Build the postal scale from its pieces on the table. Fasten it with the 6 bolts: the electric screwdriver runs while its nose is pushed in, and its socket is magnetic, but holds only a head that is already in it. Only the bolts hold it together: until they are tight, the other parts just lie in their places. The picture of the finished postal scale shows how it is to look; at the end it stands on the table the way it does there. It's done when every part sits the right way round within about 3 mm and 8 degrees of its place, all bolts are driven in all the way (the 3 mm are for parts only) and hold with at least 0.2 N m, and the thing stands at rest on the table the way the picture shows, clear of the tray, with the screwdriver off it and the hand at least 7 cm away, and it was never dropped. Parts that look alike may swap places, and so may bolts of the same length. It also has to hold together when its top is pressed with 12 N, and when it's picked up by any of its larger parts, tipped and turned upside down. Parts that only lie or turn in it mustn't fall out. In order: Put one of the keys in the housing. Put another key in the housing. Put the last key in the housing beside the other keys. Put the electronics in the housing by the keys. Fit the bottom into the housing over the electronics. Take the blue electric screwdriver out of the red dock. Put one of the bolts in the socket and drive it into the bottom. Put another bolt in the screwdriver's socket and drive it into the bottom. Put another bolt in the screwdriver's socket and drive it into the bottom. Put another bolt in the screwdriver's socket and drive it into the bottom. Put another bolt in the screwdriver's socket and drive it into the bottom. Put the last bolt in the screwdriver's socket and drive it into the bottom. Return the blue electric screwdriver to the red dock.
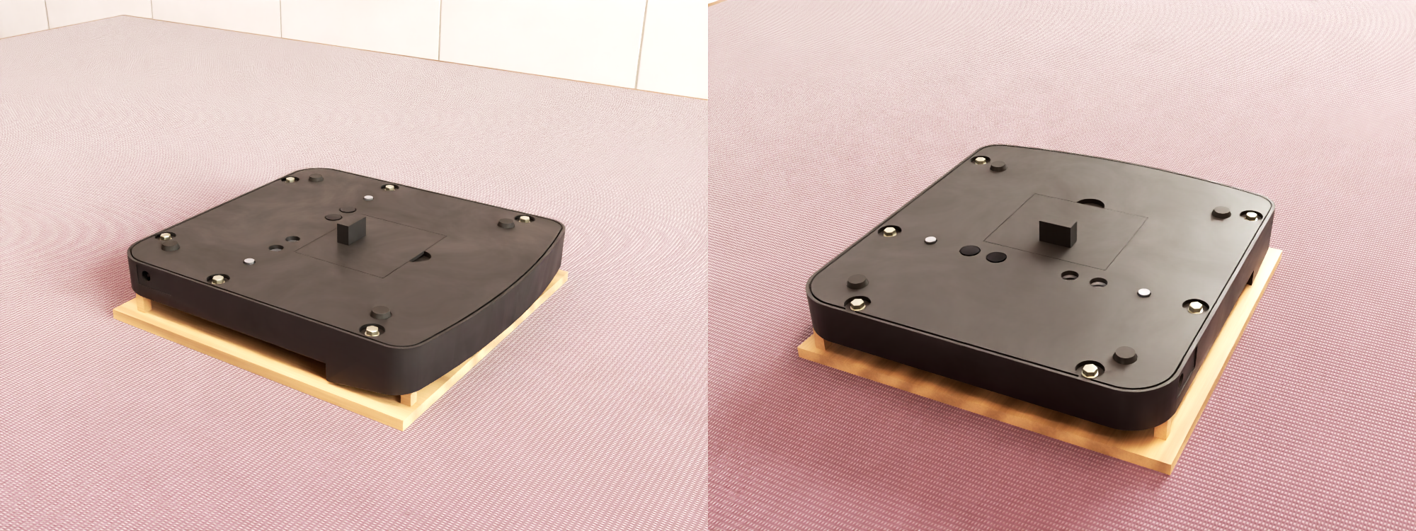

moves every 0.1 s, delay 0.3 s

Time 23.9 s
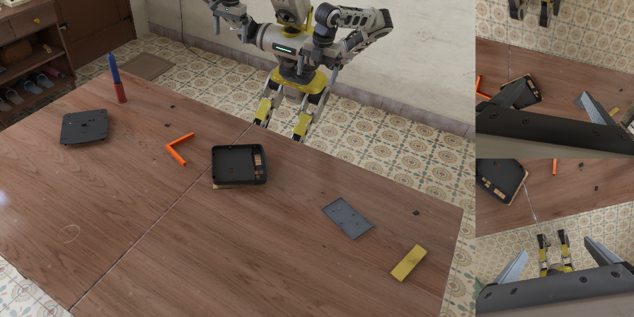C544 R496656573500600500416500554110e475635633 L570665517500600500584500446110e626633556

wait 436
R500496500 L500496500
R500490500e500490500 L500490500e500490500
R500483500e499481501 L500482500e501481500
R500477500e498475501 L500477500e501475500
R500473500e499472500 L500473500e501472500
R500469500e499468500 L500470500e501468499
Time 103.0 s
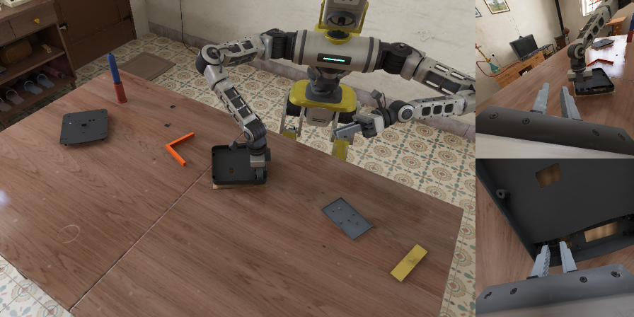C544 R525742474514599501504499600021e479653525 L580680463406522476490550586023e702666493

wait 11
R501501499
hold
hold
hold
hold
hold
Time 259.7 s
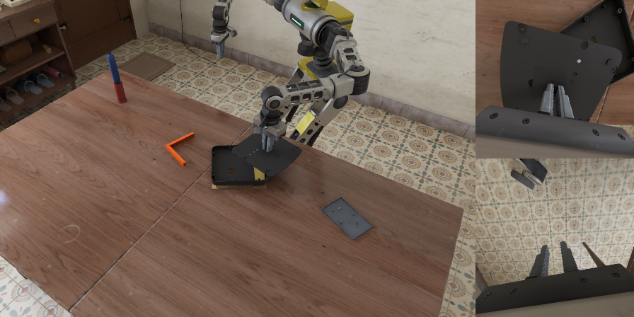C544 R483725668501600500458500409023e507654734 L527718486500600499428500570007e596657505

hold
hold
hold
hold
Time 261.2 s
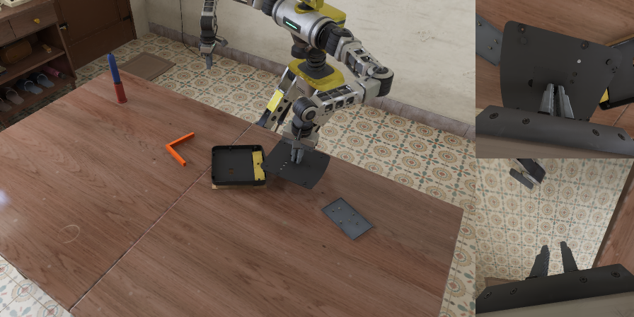C544 R467725628500600500487500401023e471653698 L563718467500600499411501546007e625659505

R501500497 B530502571
R499500501 L498499500 B528501566
R498500506500501500500 L491499499500501499500 B524501559
R498499510500502500500 L486499498500503500500 B520501550
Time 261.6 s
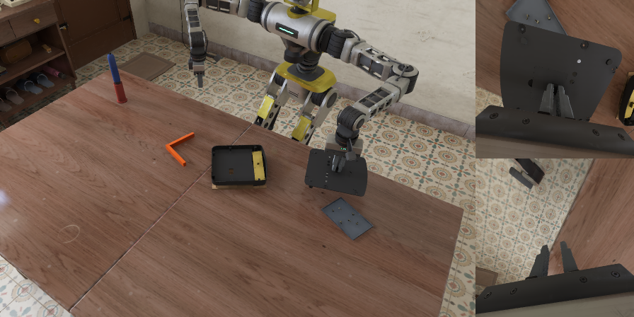C544 R461725590500600501512501401023e448652659 L595718459500600499402500522007e645660512

R497499513499503500500 L482499496500504500500 B516501538
R494500516499505500500 L477499494500504500500 B511500526
R493500520500505500500 L472498493500505500500 B505500512
R493500521500505500500 L470498493499506500500
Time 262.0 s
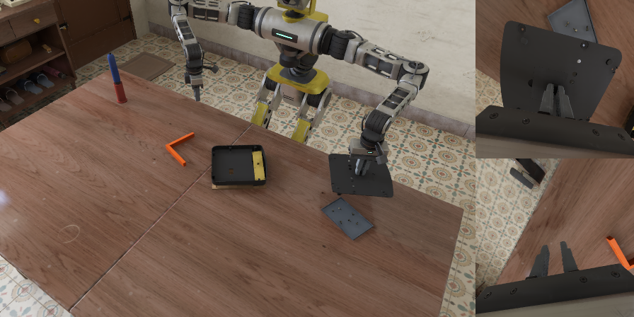C544 R459725569500600500525500403023e438653636 L608719455500600500400500509007e651659514

R494500518500505500500 L474498494499505500500
R496500512500504500500 L483499496500503500500
R498500505 L492499498
L498499500
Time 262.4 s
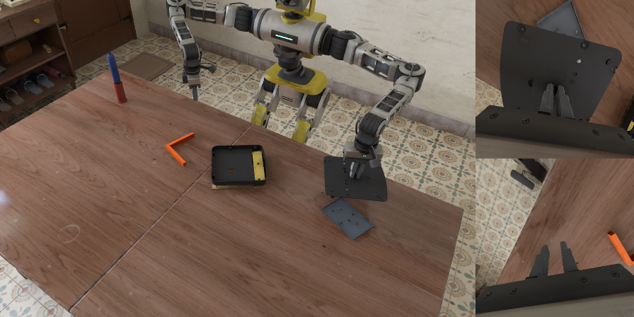C544 R457725575501600500519500402023e437655642 L599718453501600499401501515007e644658509

hold
R500500501
L499499500
hold
L500499500
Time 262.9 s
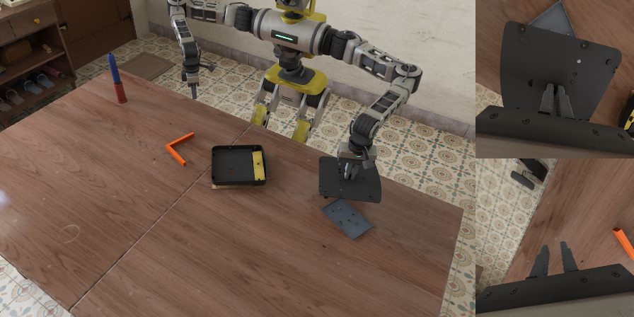C544 R456725576500600500518500402023e438655644 L597718452500600500401500516007e643658508

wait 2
L500493501
L500485501
L491482504
L476484508500499500500
L463489512500498500500
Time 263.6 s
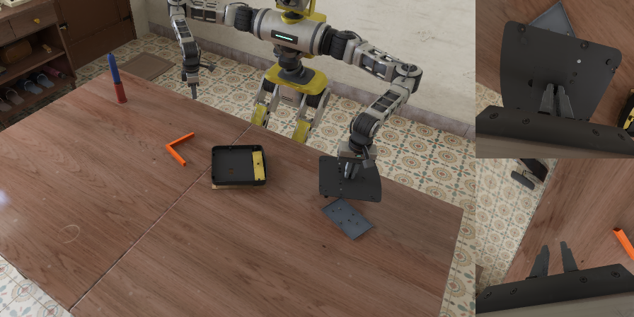C544 R456725576500600500518500402023e438655644 L597716452500600500401500516007e643658508

L455496516500497500500
L452500520500497500500
L451499521500497500500
L451498521e472494490
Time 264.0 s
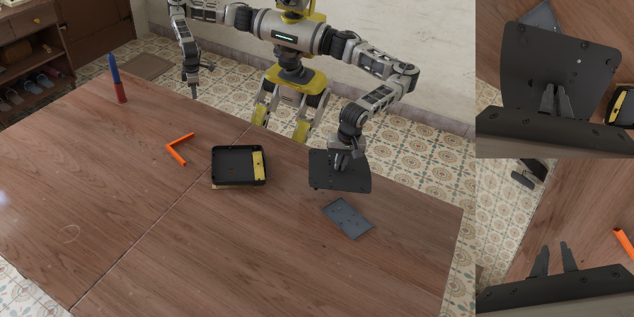C544 R456725576500600500518500402023e438655644 L582711457500600499401501513007e637656505

L451498520500498501500
L452499519500497501500
L453501519500497500500
L454503519500498500500
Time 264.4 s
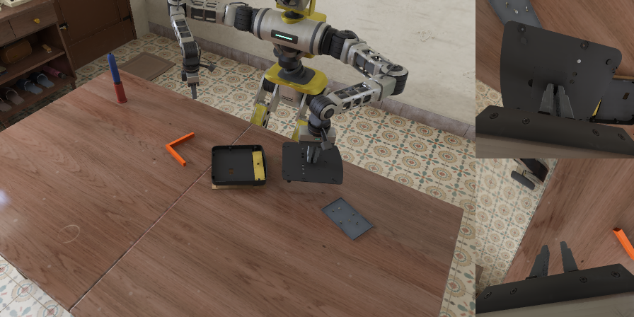C544 R456725576500600500518500402023e438655644 L561711466500600499400500510007e624654500

L455507519500498500500
L456510519500497500500
L457511519500497501500
L456511519500498501500e461502503
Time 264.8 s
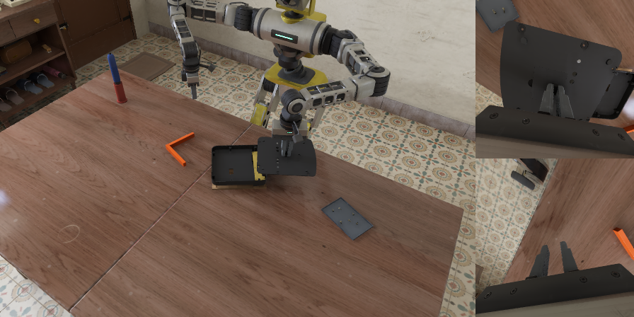C544 R456725576500600500518500402023e438655644 L540713474501600500400501505007e608655497

L455512518499498500500
L453512518499497500500
L454512519500497500500
L456511518500498501500
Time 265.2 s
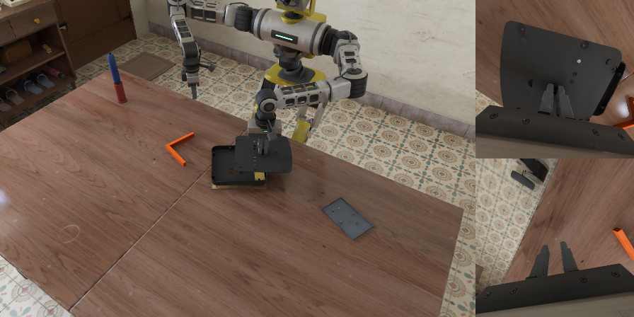C544 R456725576500600500518500402023e438656644 L518720484501600499400501501007e591657499

L458511517500498501500
L467511513500498500500
L479510509
L490506504
